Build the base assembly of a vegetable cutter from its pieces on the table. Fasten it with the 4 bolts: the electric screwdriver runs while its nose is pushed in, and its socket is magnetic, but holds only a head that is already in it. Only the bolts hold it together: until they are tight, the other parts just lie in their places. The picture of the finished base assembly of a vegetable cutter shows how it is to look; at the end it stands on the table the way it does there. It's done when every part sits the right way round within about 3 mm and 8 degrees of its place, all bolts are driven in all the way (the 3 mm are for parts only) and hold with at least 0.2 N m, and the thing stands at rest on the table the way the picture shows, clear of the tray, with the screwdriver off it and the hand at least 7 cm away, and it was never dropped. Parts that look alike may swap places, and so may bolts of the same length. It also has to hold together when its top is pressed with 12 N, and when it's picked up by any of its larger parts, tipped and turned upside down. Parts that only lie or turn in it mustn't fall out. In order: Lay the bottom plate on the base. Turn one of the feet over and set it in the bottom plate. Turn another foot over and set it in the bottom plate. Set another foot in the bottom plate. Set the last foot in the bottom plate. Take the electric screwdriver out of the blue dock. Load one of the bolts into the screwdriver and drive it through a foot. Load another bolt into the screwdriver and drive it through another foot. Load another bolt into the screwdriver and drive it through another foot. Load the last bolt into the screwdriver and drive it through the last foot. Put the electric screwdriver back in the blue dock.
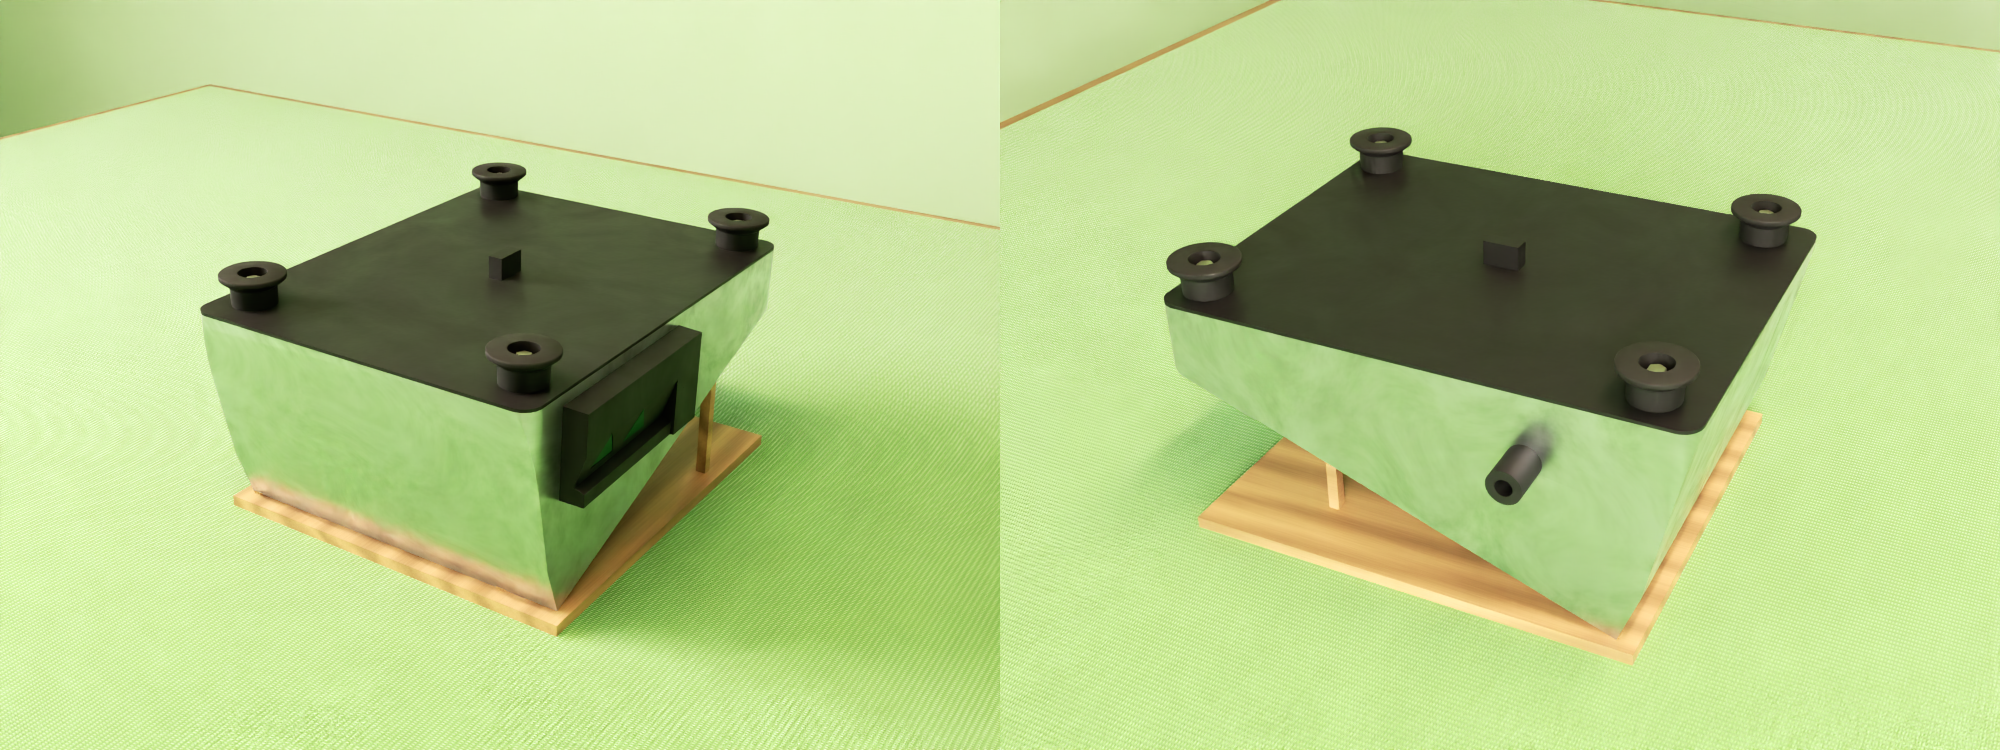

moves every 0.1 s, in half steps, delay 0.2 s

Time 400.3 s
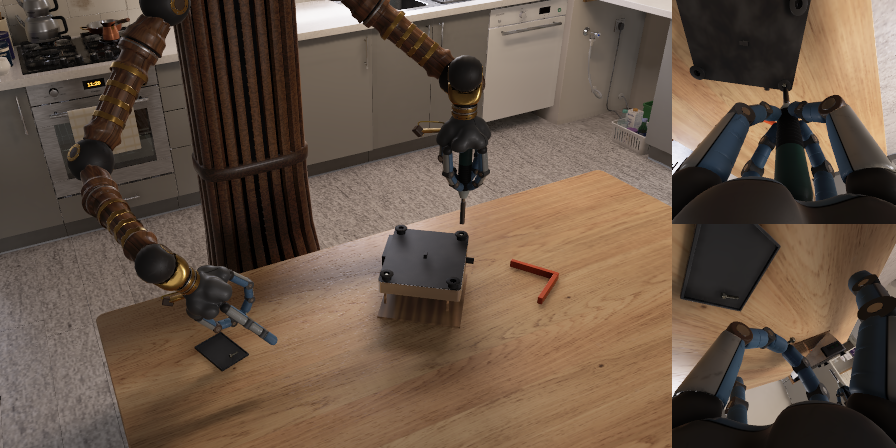C531 R439743561555575537563434541000t500493663i615500677m500509663r376500674e345670622 L572694623504600502436501577023t500522678i515496677m493479677r471507678e583659719

R514482502527524493500 L427480472496512499500t502477486e532430457
R512486503527524493500 L413480468496514499500t502477486e530416444
R512486503526522495500 L409482463496514499500t502477486e525408432
R512486503526522495500m500475477 L407484460496514501500t502477486e512420426
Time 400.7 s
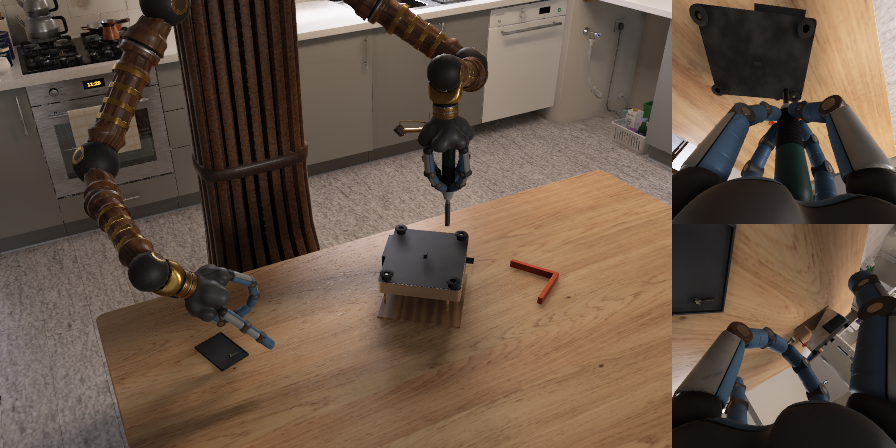C531 R442739562565564540565425514000t500493663i615500677m500509663r376500674e347672623 L559692618505600499442504581023t500522678i515496677m493479677r471507678e589648714

R512484501529520493500 L409482463496516501500t502477486e491452427
R514484504531518494500 L408480465496516501500t502477486
R515484504532516496500 L408480465496514501500t502477486e465492429
R514484504532514496500 L408480465496514499500t502477486
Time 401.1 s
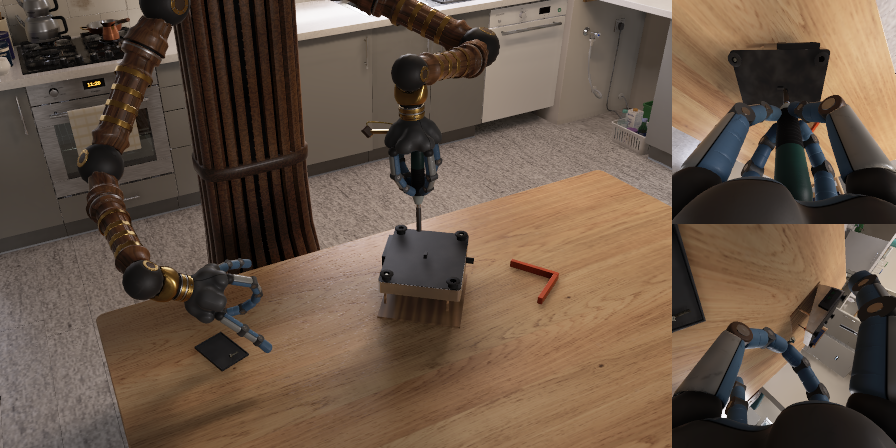C531 R445736561573555540563423490000t500493663i615500677m500509664r376500674e349674625 L542690610506600496450506586023t500522678i515496677m493479677r471507678e592632698

R514484502534510497500 L408480465494516498500t502477486
R515484500534510497500 L407484467494516498500t502477486e455488430
R514484502534510497500 L409484467494514498500t502477486
R515484504534510497500 L411484470494514498500t502477486
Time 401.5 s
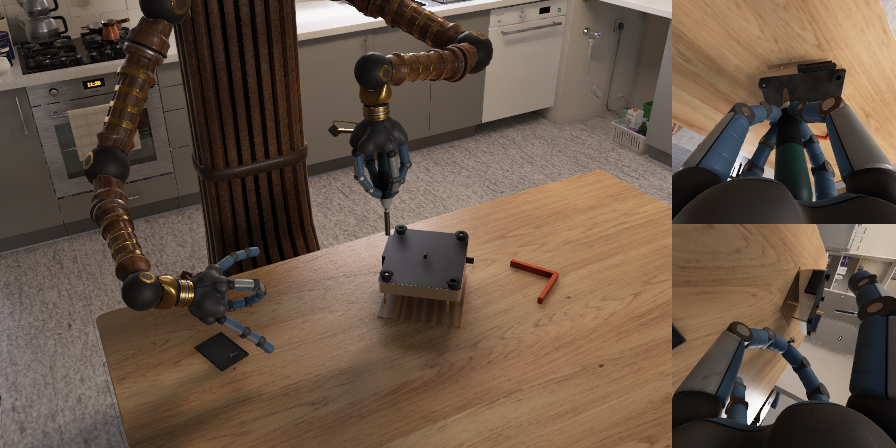C531 R449732562580540545558428461000t500493663i615500677m500509664r376500674e353675623 L519685600507599492462510592023t500522678i515496677m493479677r471507678e583630682

R517484505534510497500e526494482 L411488470496516499500t502477486e447488436
R516484502534510497500 L408492465496516499500t502477486
R516484502534510497500 L407492462494514498500t502478486e434486437
R514484502534510497500 L409490463494514498500t502478486
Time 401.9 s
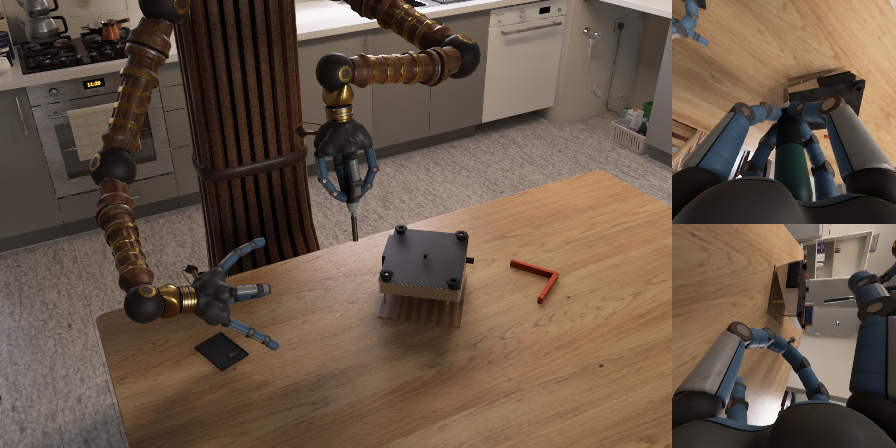C531 R452728562584526547553441439000t500493663i615500677m500509664r376500674e358674621 L499683592507599489473513595023t500522678i515496677m493479677r471507678e572627667

R515484504534510497500t500515486 L416490465494514498500t502478486
R517486505534508497500 L421496470495514497500t502477486e438486452
R519488507536506495500 L435500472494510498500t502478486m499535475
R518490509536506495500 L450502472496506499500t502478486
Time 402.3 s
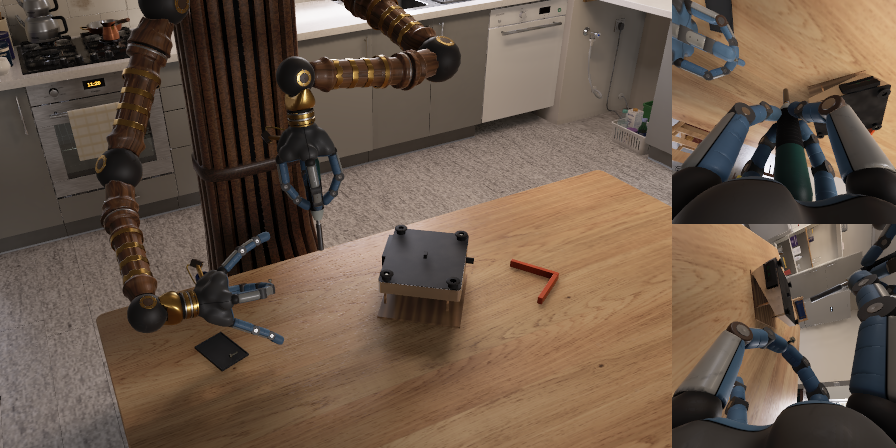C531 R456725561588512546546459421000t500493663i615500677m500509664r376500674e362675621 L479682582508599485484516597023t500522677i515496677m493479677r471507678e557624654

R520492512534504497500m500475476 L464504474498504499500t502478486
R519496513532500496500e535492485 L474504474t502478486
R517498513530500496500 L481504478t502478486
R513496512524500496500 L484506481t502478486
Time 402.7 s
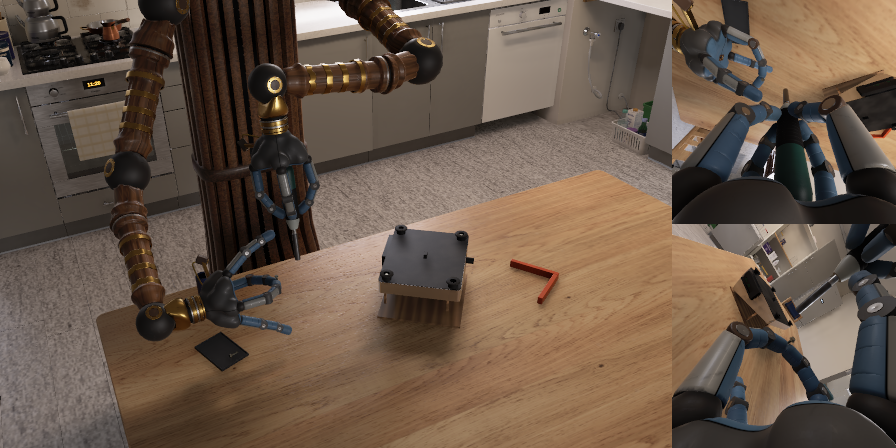C531 R459723562590499544542479412000t500493663i615500677m500509664r376500674e367677621 L467683576509598483489518598023t500522677i515496677m493479677r471507678e546623646

R511498511517500498500 L492504492t502478486
R507498506513500499500 Lt502478486r539492474
R505498505 L501494502t502478486
L501496502t502478486
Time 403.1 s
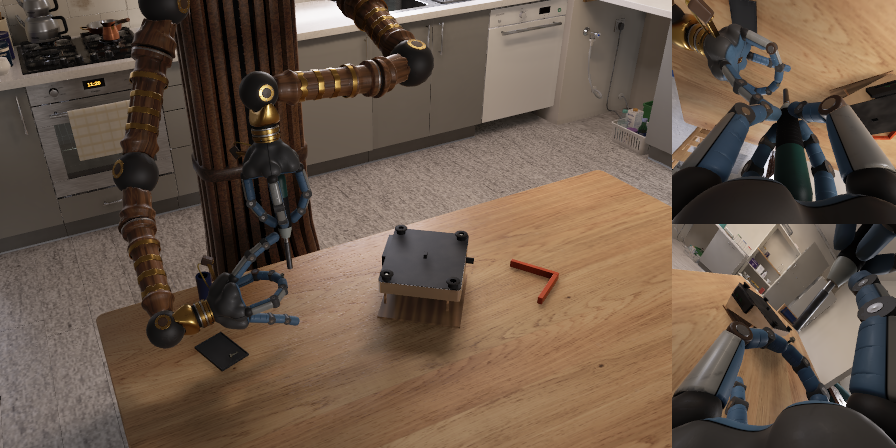C531 R462722564590488543542496410000t500493663i615500677m500509664r376500674e372678620 L463685571509598483490518598023t500522677i515496677m493479677r471507678e541623644

R501496504500500500500 Lt502478486
R499496504 Lt502478486
Lt502478486
Lt502478486
Lt502478486
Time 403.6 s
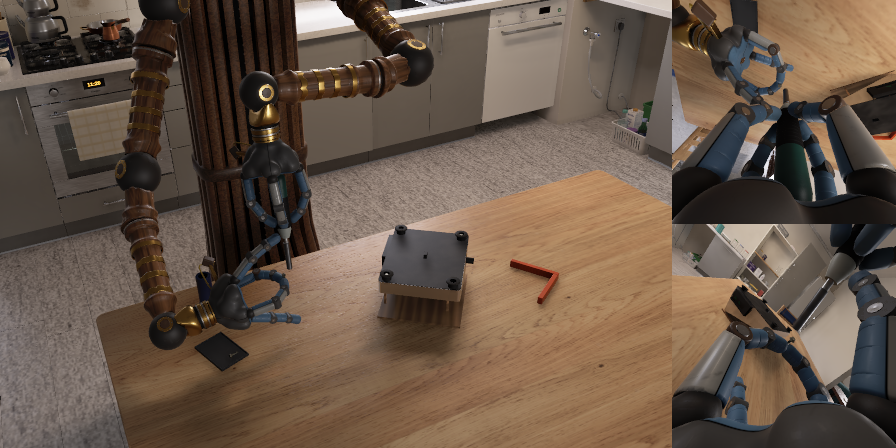C531 R463722564590486542543501410000t500493663i615500677m500509664r376500674e373677620 L463685570508598483490518598023t500522677i515496677m493479677r471507678e541623644

Lt502478486
Lt502478486
Lt502478486
Lt502478486
Lt502478486
Lt502478486
Lt502478486
Lt502478486
Lt502478486
Lt502478486r539492473
Rt500511490i499500501m500480482r496500497 Lt502478486
Rt500508493m500485487 Lt502478486
Rt500506495m500488490 Lt502478487
Rt500504496m500490492 Lt502478487
Rt500503497m500492493 Lt502478486i477506484
Rt500502498i501500499m500493494r493500496 Lt502478486
Ri504500498m500495495r491500495 Lt502478486
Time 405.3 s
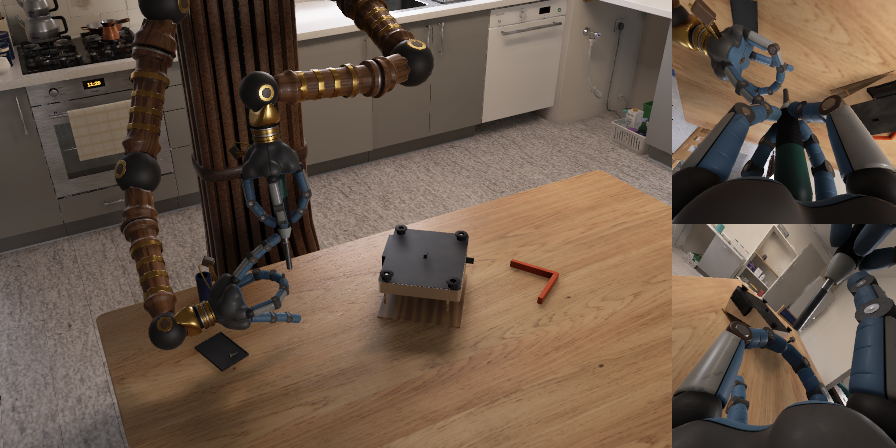C531 R463722564590486542543500410000t500493663i615500678m500509663r378500675e373677620 L463685570508598483490518598023t500522678i515496677m493479677r471507677e541623644

Ri507500496m500496497r490500494 Lt502478487
Rt500502499i510500495m500497498r492500494 Lt502478487
Ri510500495r494500495 Lt503478487
Ri509500495r495500496 Lt503478487
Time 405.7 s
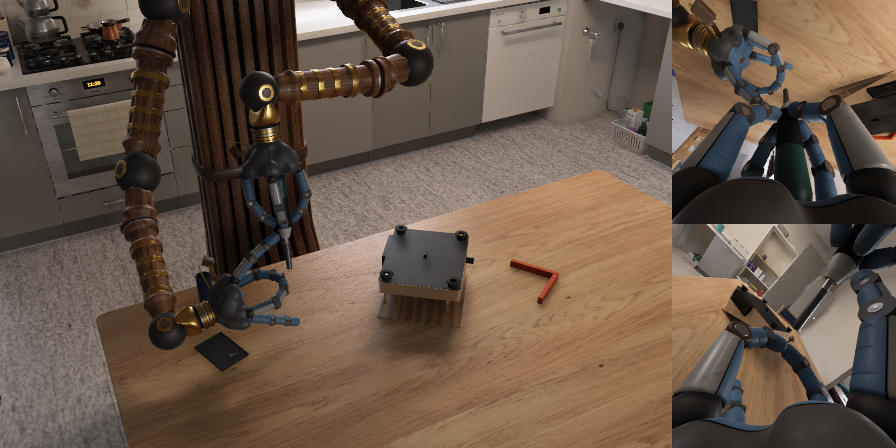C531 R463722564590486542543500410000t500492663i618500676m500508662r371500671e373677620 L463685570508598483490518598023t500522678i515496677m493479677r471507677e541623644

Ri507500496m500498498r492500494 Lt503478487
Ri506500496 Lt503478486
Ri505500497m500498499r492500494 Lt503478486m499536475
Rt500503497i504500497m500496497 Lt503478486
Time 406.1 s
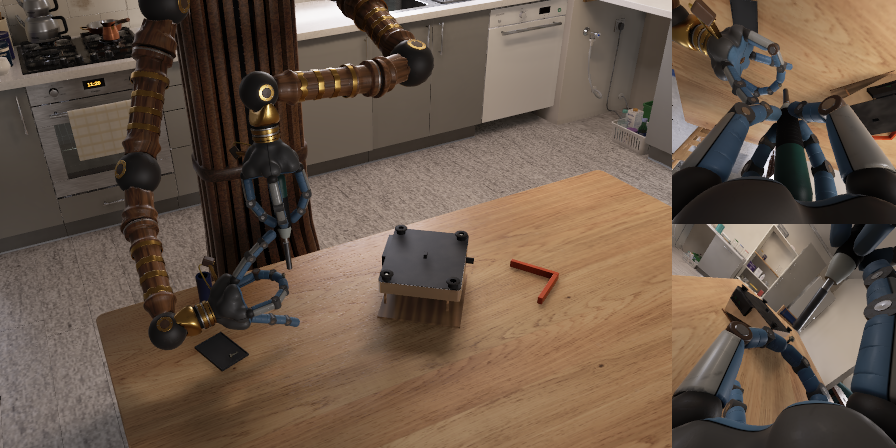C531 R463722564590486542543500410000t500492663i630500670m500508663r368500669e373677620 L463685570508598483490518598023t500522678i515496677m493479677r471507677e541623644

Rt500505496i499500501m500492495r497500498 Lt503478486
Rt500506494i492500505m500490492r502500501 Lt503478486
Rr504500503 Lt503478486i477505485
Rt500507494i492500505r505500504 Lt503478486
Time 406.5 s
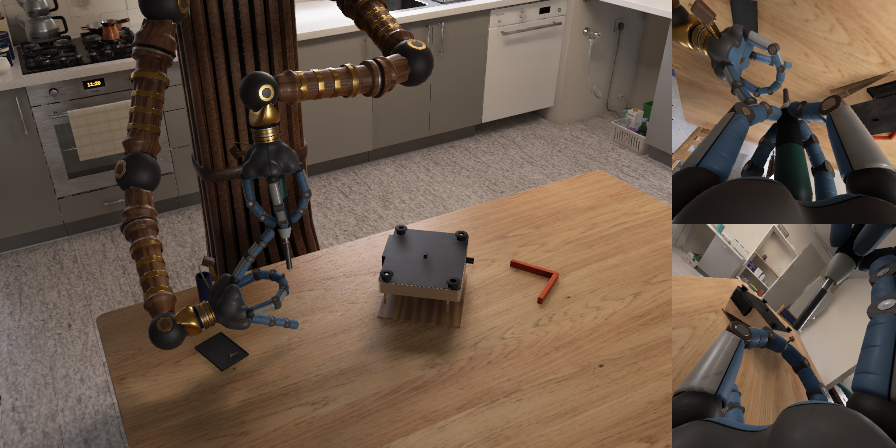C531 R463722564590486542543500410000t500492663i633500668m500509663r363500666e373677620 L463685570508598483490518598023t500522678i515496677m493479677r471507677e541623644

Ri491500505m500490493r507500504 Lt503478486
Ri492500504r504500503 Lt503478487
Rr504500502 Lt503478486
Ri496500502r505500503 Lt503478486
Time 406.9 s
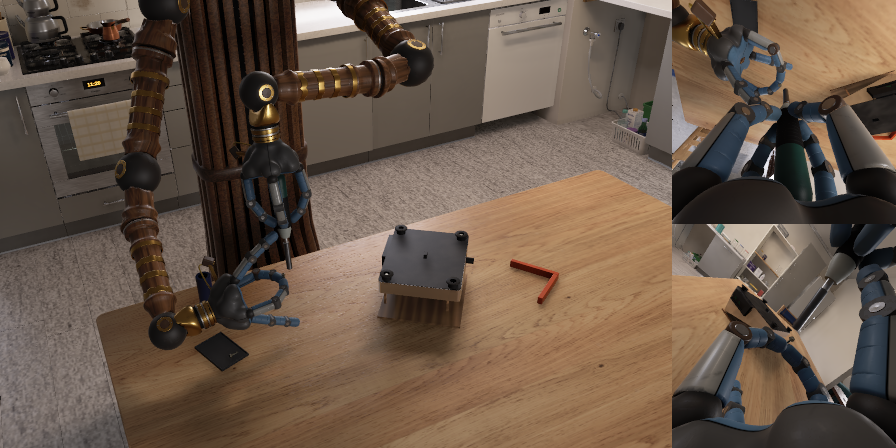C531 R463722564590486542543500410000t500492663i623500673m500508663r369500670e373677620 L463685570508598483490518598023t500522678i515496677m493479677r471507677e541623644

Ri497500501r501500500 Lt503478486
Lt503478486
Rr492500495 Lt503478486
Lt503478486
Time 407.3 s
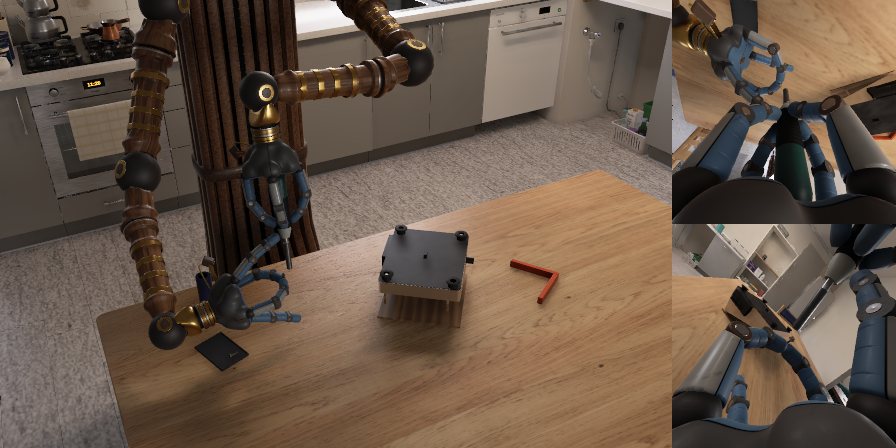C531 R463722564590486542543500410000t500492663i616500677m500508663r379500676e373677620 L463685570508598483490518598023t500522678i515496677m493479677r471507677e541623644

Lt503478486
Lt503478486
Lt503478486
Lt503478486
Lt503478486
Lt503478486
Lt503478486
Lt503478486
Lt503478486r539491473
Lt503478486
Lt503478486
Lt503478486
Lt503478486
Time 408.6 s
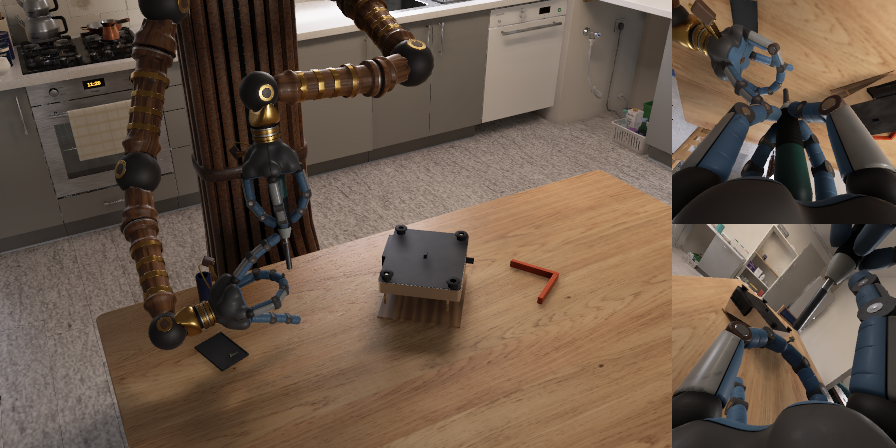C531 R463722564590486542543500410000t500492663i615500677m500508663r375500674e373677620 L463685570508598483490518598023t500522677i515496677m493479677r471507677e541623644

Lt503478486
Lt503478486
Lt503478486
Rt500506495m500492494 Lt503478486
Rt500505496m501494495 Lt503478486
Rm501495496 Lt503478486
Rt500504497i501500500 Lt503478486
Ri503500499m500496497r494500496 Lt503478486
Ri505500498 Lt503478486
Ri505500497r493500495 Lt503478486
Rt500503498i506500497r493500495 Lt503478486
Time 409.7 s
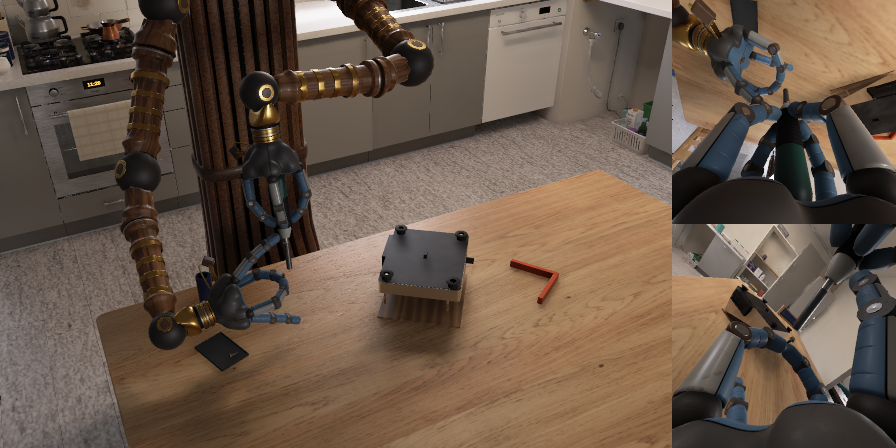C531 R463722564590486542543500410000t500492663i617500676m500509663r375500673e373677620 L463685570508598483490518598023t500522677i515496677m493479677r471507677e541623644

Ri505500497r493500495 Lt503478486
Ri505500498r493500495 Lt503478486
Ri504500498 Lt503478486
R495498503m500496498r494500496 L504494507t503478486
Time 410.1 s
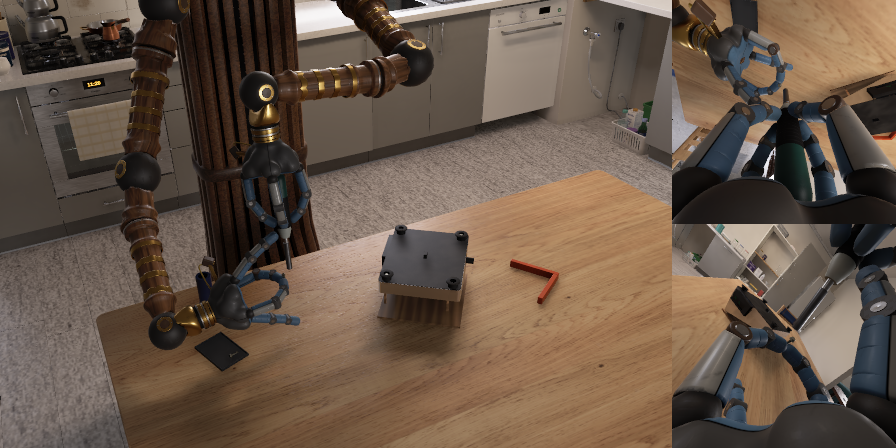C531 R463722564590486542543500410000t500493663i622500674m500509663r372500672e373677620 L463685570508598483490518598023t500522677i515496677m493479677r471507677e541623644

R482498497i502500499 L510488517t503478486m499536474e514494504
R468496489499500502500 L516484525t503478486
R458498487502500507500 L522478533502500501500t503478486
R456498488503500513500t500502498m500496497e482478483 L526476536507500504500t503478486
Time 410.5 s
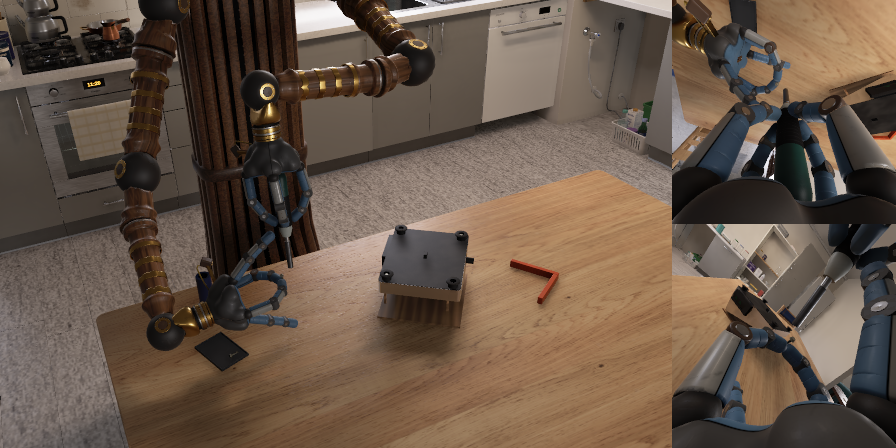C531 R462723564590486542543500410000t500493663i627500672m500509663r368500669e373677619 L463685571508598483490518598023t500522677i515496677m493479677r471507677e542622645

R460494493503498521500 L525478532513500506500t503478486
R465492499505500528500 L521480520517500507500t503478486
R468496502508502533500t500503498i500500499 L513484512518500509500t503478486
R468496502507502535500 L511488505517500507500t503478486
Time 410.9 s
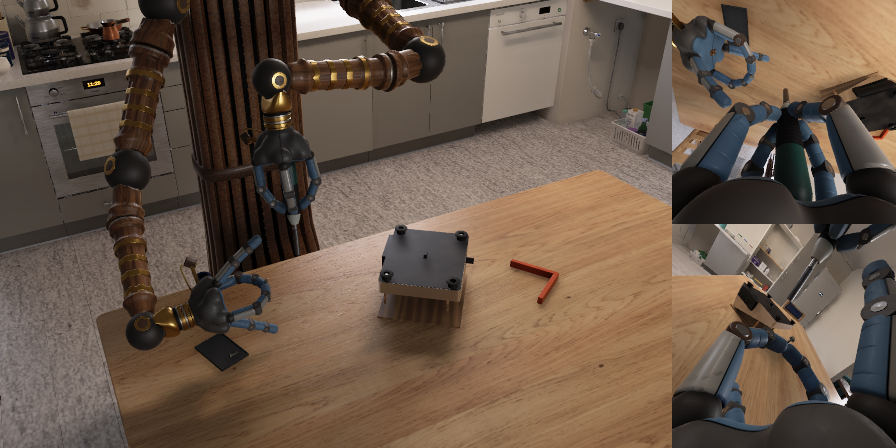C531 R452723560590494542543506410000t500493663i628500671m500509664r365500667e366675618 L468680578506599487489514599023t500522677i515496677m493479677r471507677e549622648

R470496502505502535500i501500499 L508492502511500505500t503478486
R470500502505504535500 L505494503507500504500t503478486
R470502502505508535500e450482507 Lt503478486
R471504500505508535500 Lt503478486
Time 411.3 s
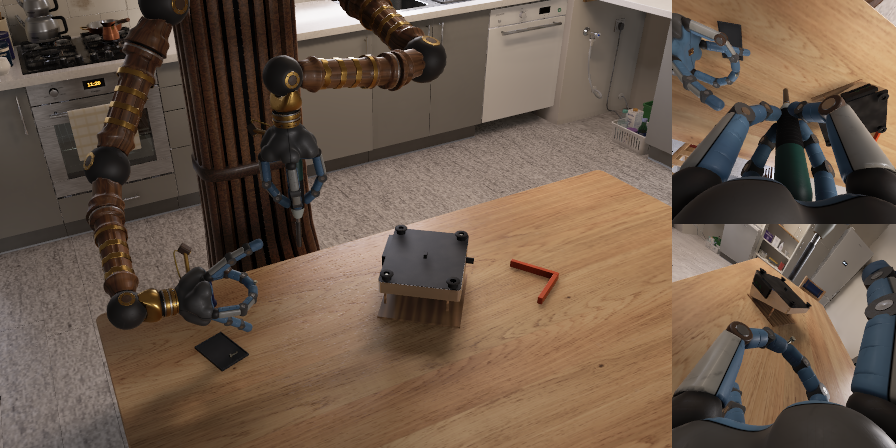C531 R446723559590513541538520410000t500493663i628500670m500509664r365500667e352674624 L470679580501600498489502599023t500522677i515496677m493479677r471507677e549622648

R472508503505508535500 Lt503478486
R472508503505510535500 Lt503478486
R473508501505510535500t500502498 Lt503478486
R475506500505508535500 Lt503478486
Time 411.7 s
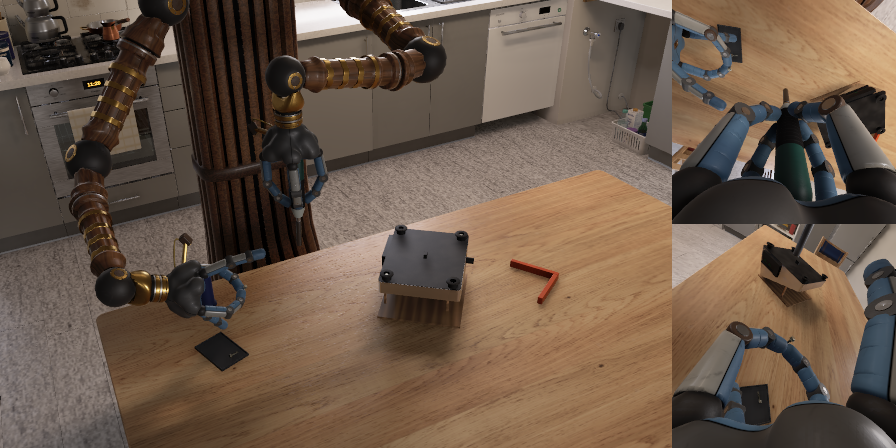C531 R438726559585537537524534409000t500493663i629500670m500509664r365500667e341671627 L471678580499600500489500599023t500522677i515496677m493479677r471507677e549622648

R475506500505508535500 Lt503478486
R475506500505510535500e472464480 Lt503478486
R479510503503512534500m499496497 Lt503478486
R481516503501512534500 Lt503478486
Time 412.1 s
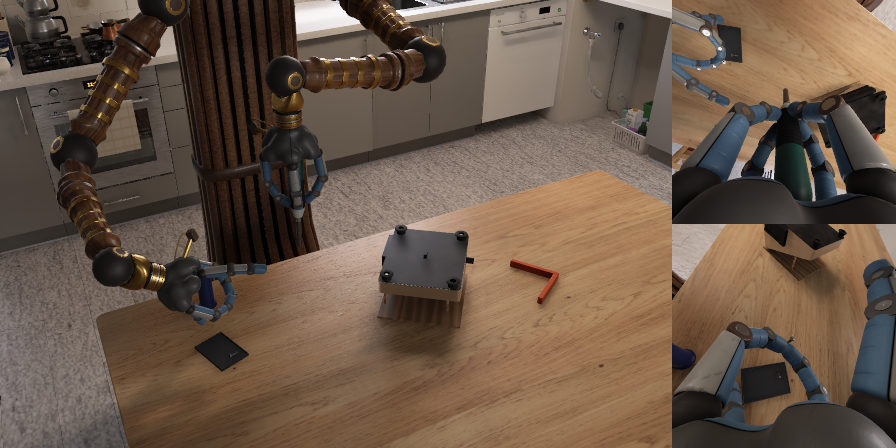C531 R432729558575558533507542410000t500493663i629500670m500509664r365500667e333665627 L471678580499600500489500599023t500522677i515496677m493479677r471507677e549622648

R484520504502514532500 Lt503478486
R486520505502516532500 Lt503478486
R490522506499516533500e493472479 Lt503478486
R493524504497516532500 Lt503478486r540491472
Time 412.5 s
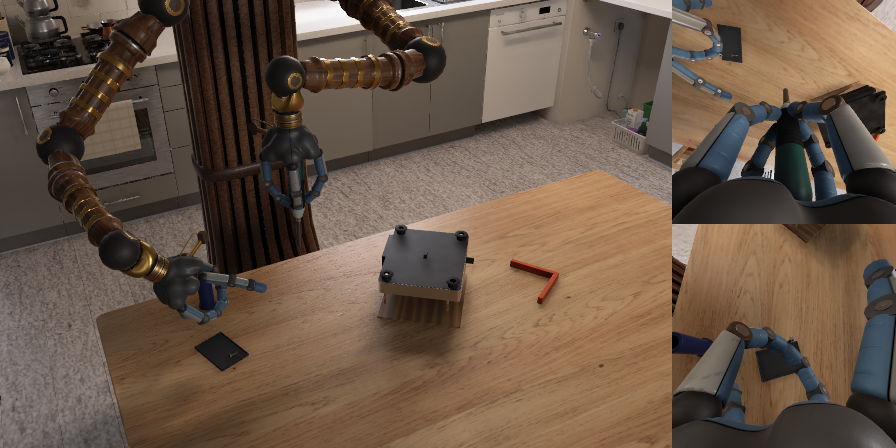C531 R427733558561574528487544411000t500493663i629500670m500509663r365500667e328659625 L471678580500600500489500599023t500522677i515496677m493479677r471507677e549622648

R495526505497518532500 Lt503478486
R495526505498518531500 Lt503478486
R495524505496518530500 Lt503478486
R495524505494520531500e511482474 Lt503478486
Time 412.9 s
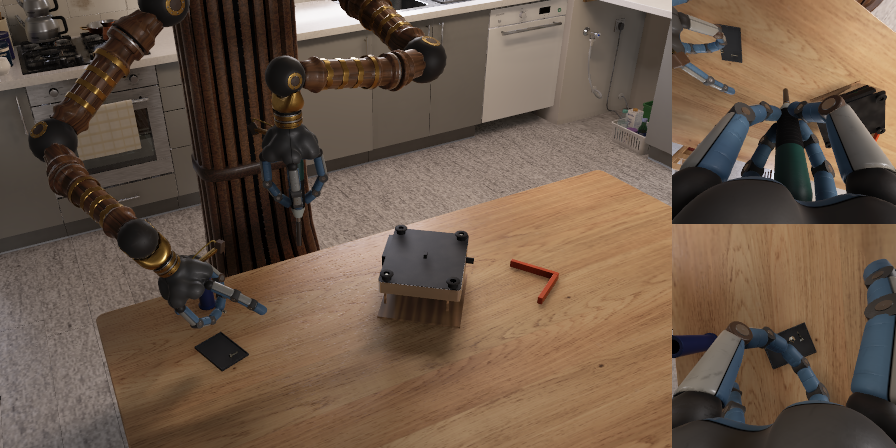C531 R424740558544588520465537414000t500493663i629500670m500509663r365500667e326654621 L471678580500600500489500599023t500522677i515496677m493479677r471507677e549622648

R495524505492520531500 Lt503478486
R493526502490520528500m500496497 Lt503478486
R495526505491520527500 Lt503478486
R495526503493518525500 Lt503478486
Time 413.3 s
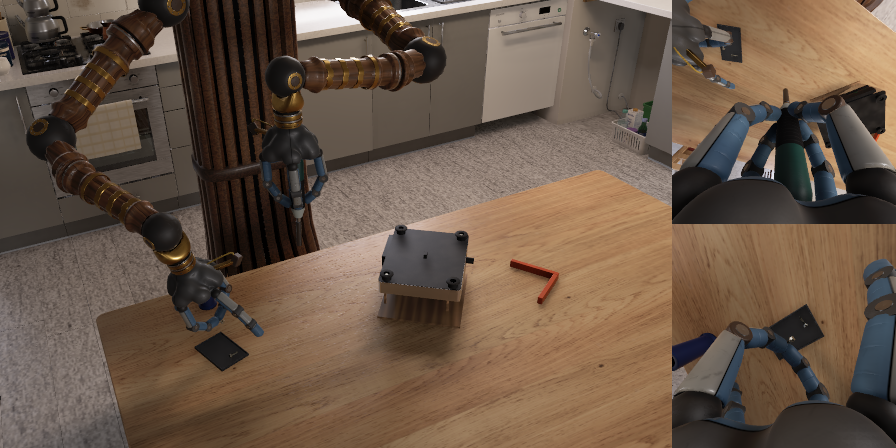C531 R422746558527595513447526419000t500493663i629500670m500509663r365500667e328651616 L471678580500600500489500599023t500522677i515496677m493479677r471507677e549623648

R495524503494516523500e532498475 Lt503478486
R496524501493512519500 Lt503478486
R498526501494508513500 Lt503478486
R499528504498506508500 Lt503478486
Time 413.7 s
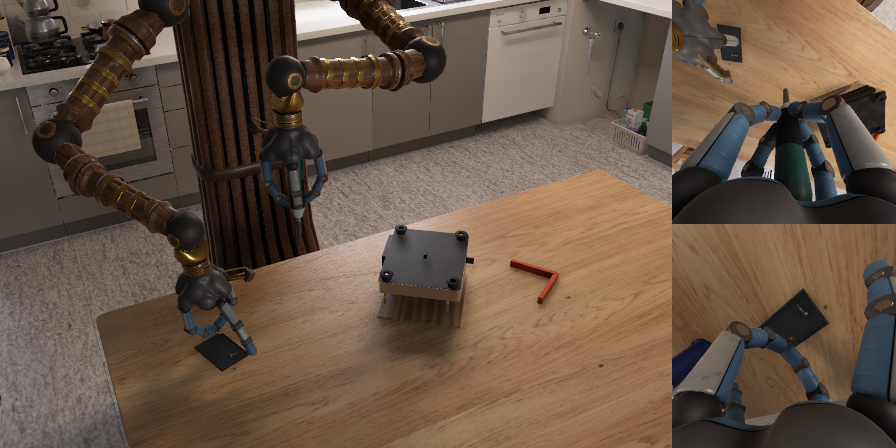C531 R420753558507600504431508428000t500493663i629500670m500509663r365500667e333651613 L471678580500600500489500599023t500522677i515496677m493479677r471507677e549622648

R497524503 Lt503478487i478505486
R498522501499502504500 Lt503478487
R499522502 Lt503478487
R503522505 Lt503478486
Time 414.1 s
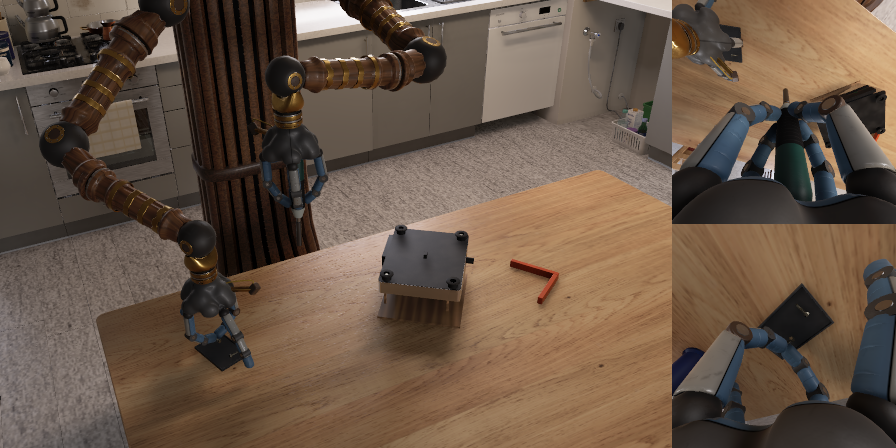C531 R419759558501600502428501431000t500493663i629500670m500509663r365500667e337653612 L471678580500600500489500599023t500522677i515496677m493479677r471507677e549622648

R503520505e511506497 Lt503478486
R501514504498500499500 Lt503478486e499492498
R499506504 Lt503478486
Lt503478486
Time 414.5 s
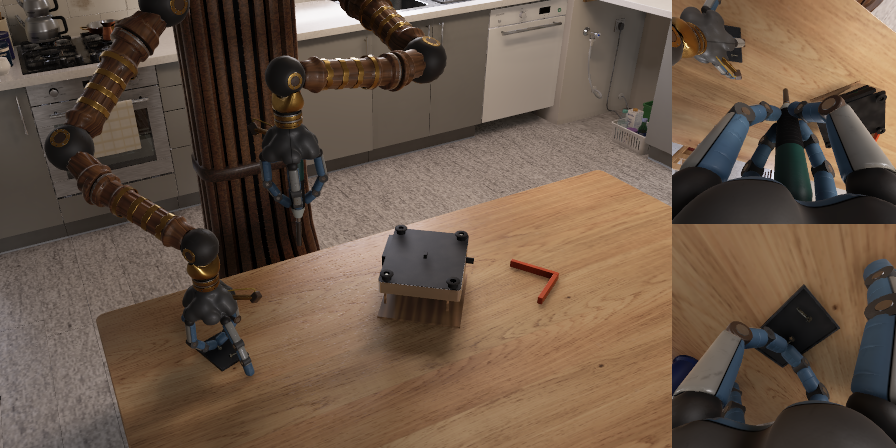C531 R419765558499600501427500432000t500493663i629500670m500509663r365500667e339655612 L471678580500600500489500599023t500522678i515496677m493479677r471507677e549623648

Rt500502499 Lt504478487
Lt504478487
Lt504478487
Rm500497498 Lt504478487
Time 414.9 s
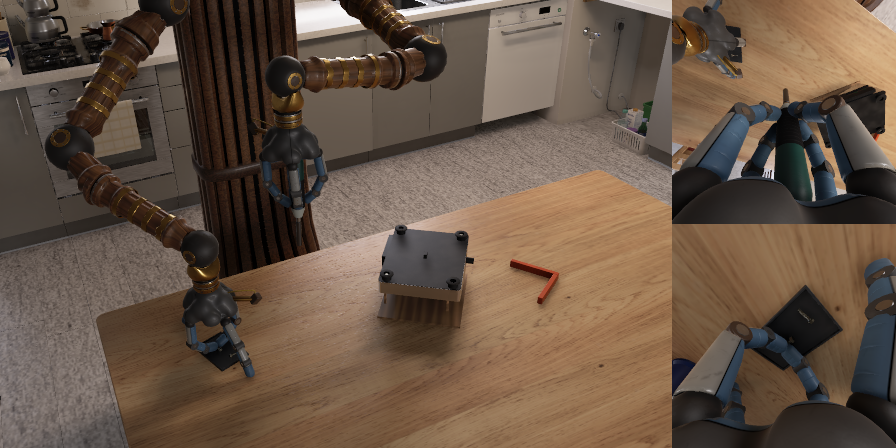C531 R419766558500600501427500432000t500493663i630500669m500509663r365500667e339655612 L471678580500600500489500599023t500522677i515496677m493479677r471507677e549622648

Rt500500499m500499500r499500500 Lt504478487
Rt500499500i501500500m500501500 Lt504478486
Rt500498500i501500500m500502500 Lt504478486
Rt500497500i499500500m500503500 Lt504478487
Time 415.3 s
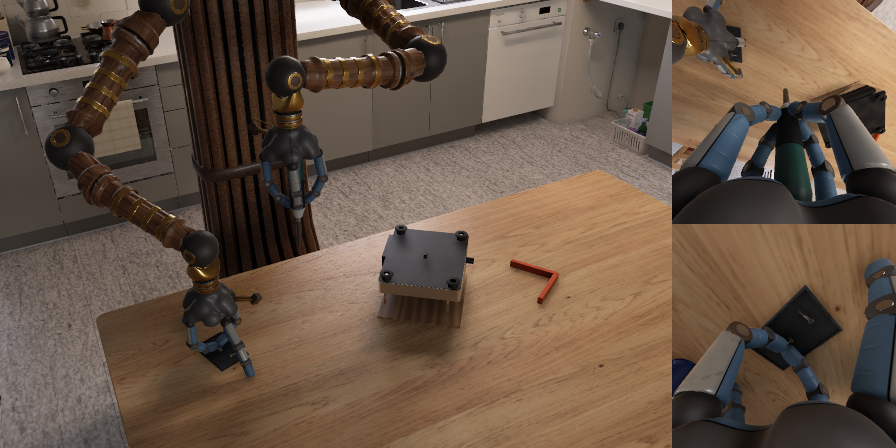C531 R419766558500600501427500432000t500492663i630500669m500509663r365500667e339655612 L471678580500600500489500599023t500522678i515496677m493479677r471507677e549622648

Rt500497500i500500499m500504500r501500501 Lt504478487
Rt500493500i503500498m500507500r497500498 Lt504478487
Rt500493500i507500495m500507500r493500495 Lt504478487
Ri512500491r492500493 Lt504478487
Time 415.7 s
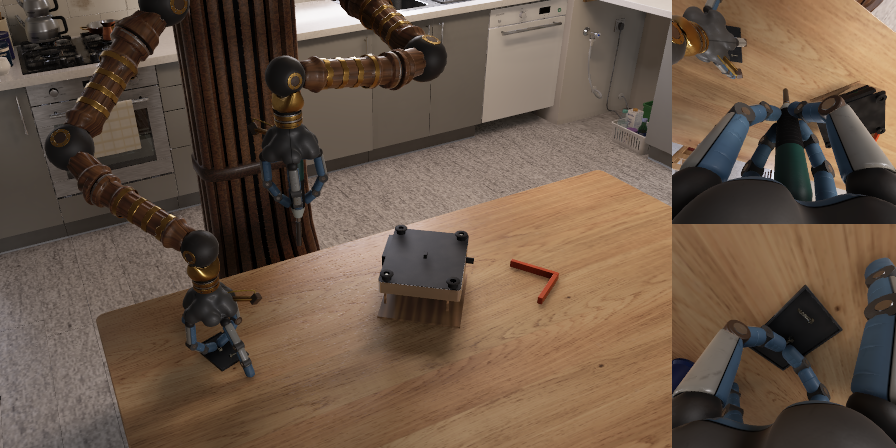C531 R419766558500600501427500432002t500489663i630500669m500511663r365500667e339655612 L471678580500600500489500599023t500522678i515496677m493479677r471507677e549622648

Ri511500492r494500495 Lt504478486
Rm500501500r495500496 Lt504478486
Ri504500497r495500496 Lt504478487
R501492502r496500496 Lt504478487
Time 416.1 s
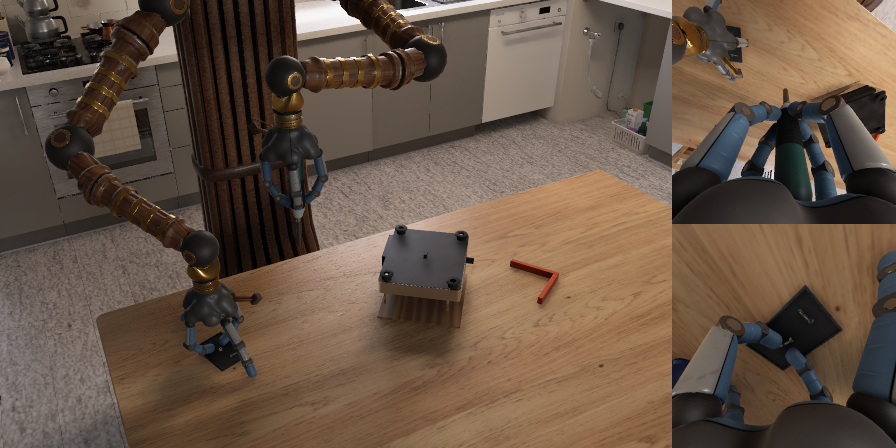C531 R419766558499600501427500432015t500483663i641500661m500518663r360500663e339655612 L471678580500600500489500599023t500522678i515496677m493479677r471507677e549622648

R501478504i501500499r497500497 Lt504478487
R499462504 Lt504478487
R498454506i501500499 Lt504478486
R498454506 Lt504478486
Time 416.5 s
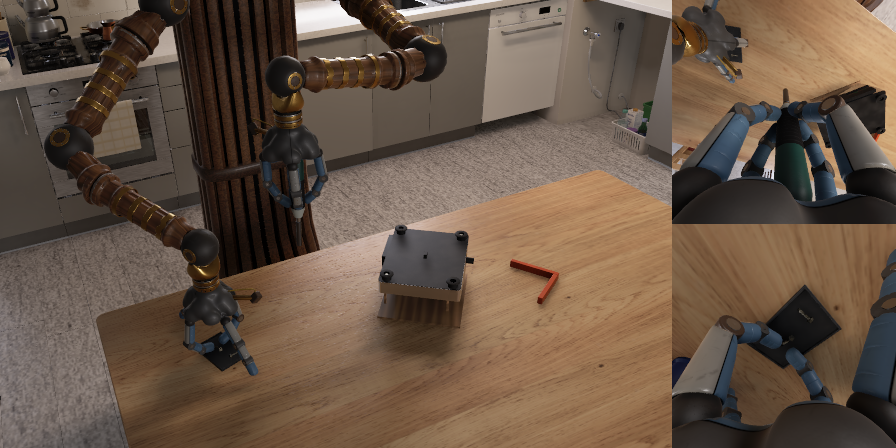C531 R419764558499600501427500432015t500483663i645500658m500518663r356500659e338655612 L471678580500600500489500599023t500522678i515496677m493479677r471507677e549622648

R497462505e492482490 Lt504478487
R497472503 Lt504478487
R499484504 Lt504478487
Lt504478487
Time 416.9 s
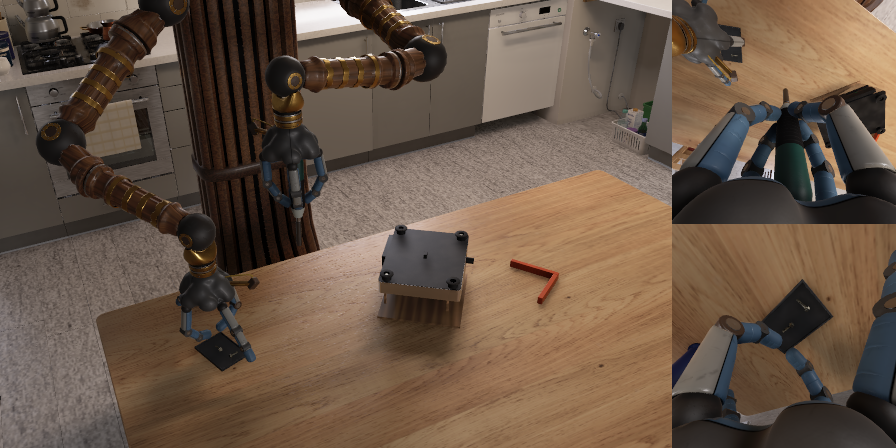C531 R418754559500600500427500432015t500483663i646500658m500518663r354500658e334651612 L471678580500600500489500599023t500522678i515496677m493479677r471507677e549622648

Lt504478486
Lt504478486
Lt504478486
Lt504478487
Lt504478487
Lt504478487
Lt504478487
Lt504478487
Lt504478486
Lt504478486
Lt504478487
Lt504478487
Lt504478487
Lt504478487
Lt504478487
Lt504478487
Lt504478486
Lt504478486
Lt504478487
Lt504478487
Lt504478487
Lt504478487
Lt504478487
Lt504478487
Lt504478487
Lt504478487
Lt504478487m498536474
Lt504478487
Lt504478487
Lt504478487
Lt504478487
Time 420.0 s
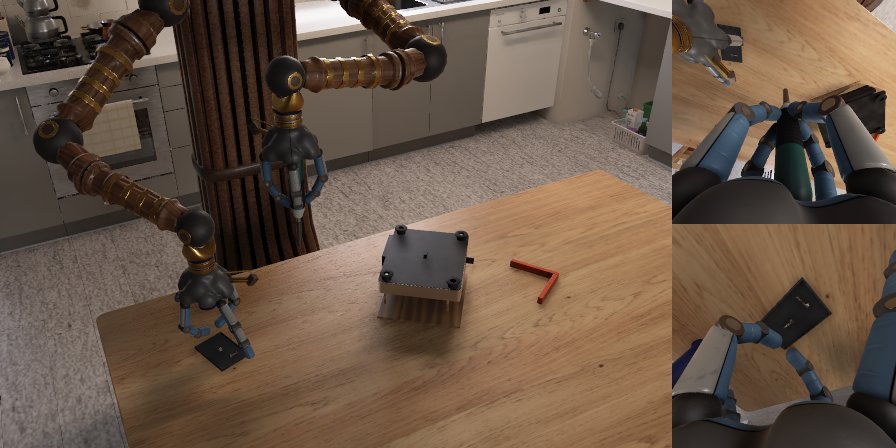C531 R418753559499600501427500432015t500483663i646500658m500518663r354500658e334650611 L471678580500600500489500599023t500522678i515496677m493479677r471507677e549622648

Lt504478487
Lt504478487
R501500502 Lt504478487
R502512501500502500500 Lt504478487
R504526501500504500500 Lt504478487
R506534502500506500500 Lt504478486
R504536499 Lt504478486
R502530499498502499500 Lt504478486
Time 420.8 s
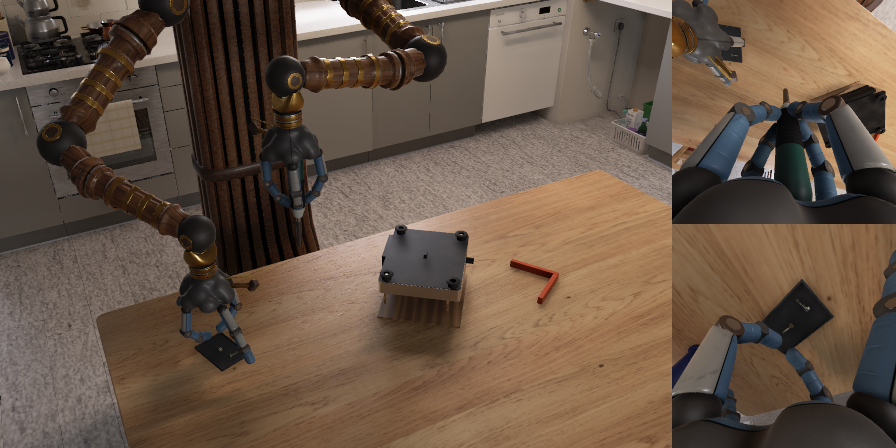C531 R418756559500600501426500433015t500483663i646500658m500518663r354500658e335652612 L471678580500600500489500599023t500522678i515496677m493479677r471507677e549622648

R501522502498502499500e513508497 Lt504478487
R499518502 Lt504478487
R498518501 Lt504478487
R499512502 Lt504478486
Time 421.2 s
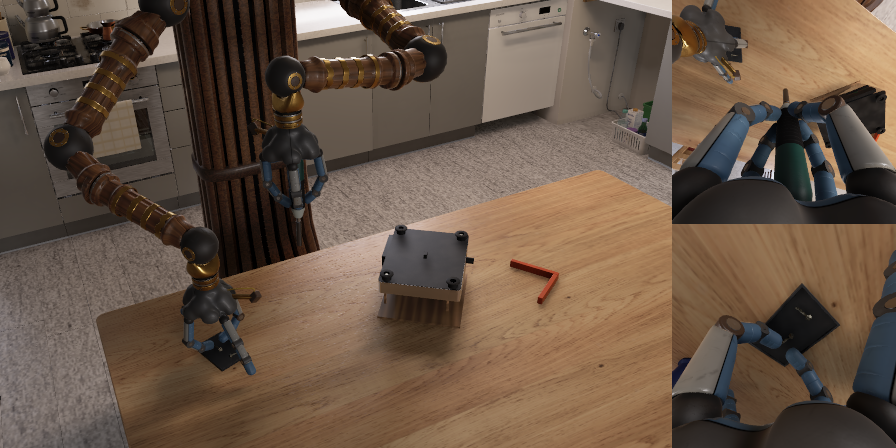C531 R419764558499600501424500435015t500483663i646500658m500518663r354500658e338655613 L471678580500600500489500599023t500522678i515496677m493479677r471507677e549622648

Lt504478486
Lt504478486
Lt504478487
Lt504478487
Lt504478486
R501498502 Lt504478486
R501500504t500501500m500499500 Lt504478486
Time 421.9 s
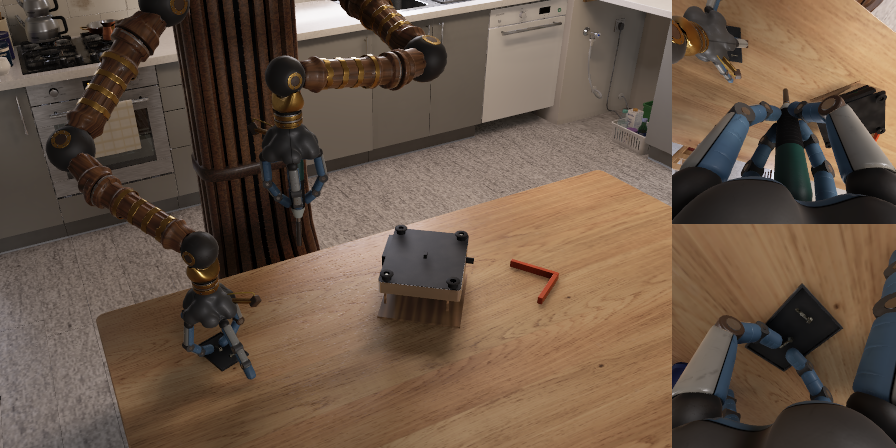C531 R419766558500600501424500435015t500483663i646500658m500518663r354500658e339656613 L471678580500600500489500599023t500522678i515496677m493479677r471507677e549622648

R501500504t500505500m500495500 Lt504478486
Lt504478486
R501500502t500505500m500495500 Lt504478487
Rt500505500m500495500 Lt504478487
Rt500505500m500495500 Lt504478486
Rt500504500m500496500 Lt504478486
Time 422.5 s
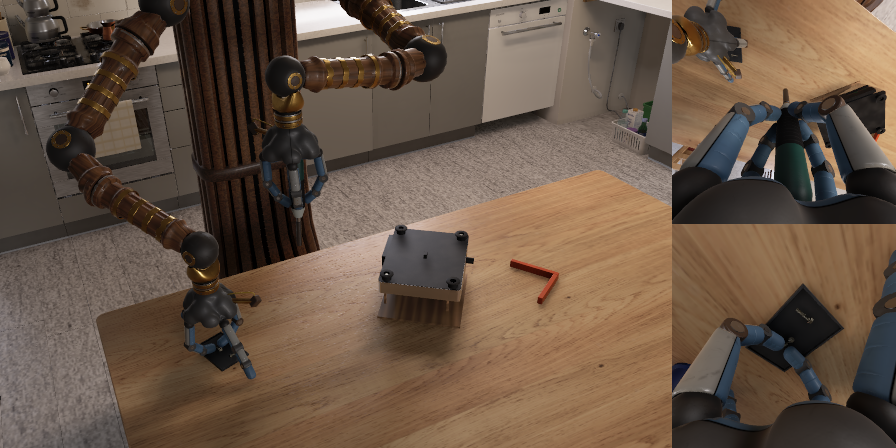C531 R419766558500600501424500435005t500488663i646500658m500513663r354500658e339656613 L471678580500600500489500599023t500522678i515496677m493479677r471507677e549622648

Rt500499500m500499500 Lt504478486
Rt500501498i497500503m500497497r503500503 Lt504478486
Ri493500506r508500506 Lt504478486
Rt500503498i493500506m500497497 Lt504479486
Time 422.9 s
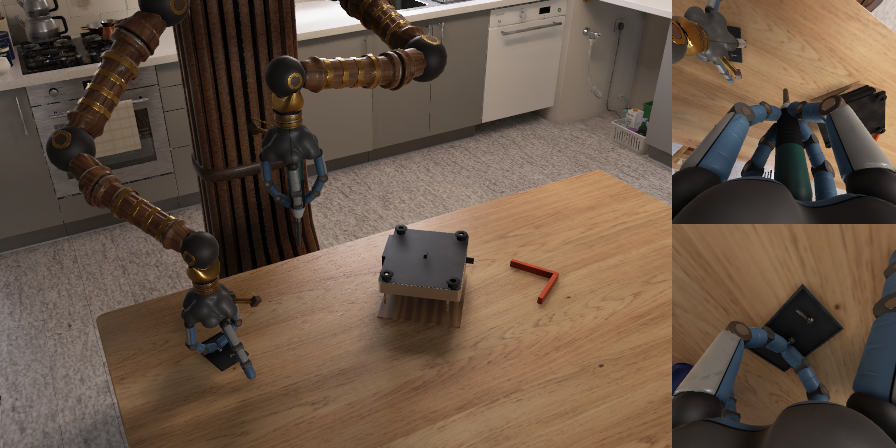C531 R419766558500600501424500435000t500492663i646500658m500509663r354500658e339656613 L471678580500600500489500599023t500522678i515496677m493479677r471507677e549622648

Ri492500506m500497498r508500506 Lt504479486
Rt500502499i492500506r508500506 Lt504479487
Ri492500506r508500505 Lt504479487
Ri492500505r508500505 Lt504479487
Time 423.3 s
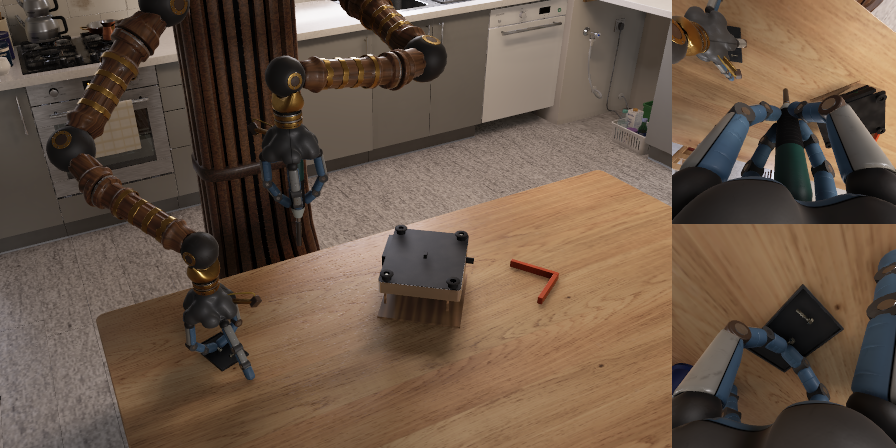C531 R419767558500600501424500435000t500492662i639500664m500509662r363500664e339657613 L471678580500600500489500599023t500522677i515496677m493479677r471507677e549622648

R499496502r508500505 Lt504479487
R499490502 Lt504479487
R499482502i493500504r506500504 Lt504479487
R501476502i494500504r505500503 Lt504479487
